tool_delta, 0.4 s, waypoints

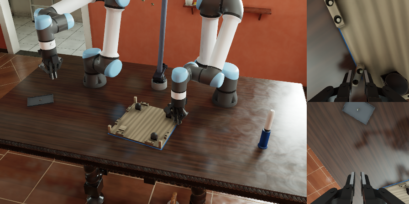R -508 799 1431, 0 100 0, 70 0 71, 11. L 133 1034 1364, 1 100 0, -69 0 73, 21. Camera 1075, 0 56 83, 100 -1 0

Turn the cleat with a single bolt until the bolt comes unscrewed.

R500500500 L501500501500500500497
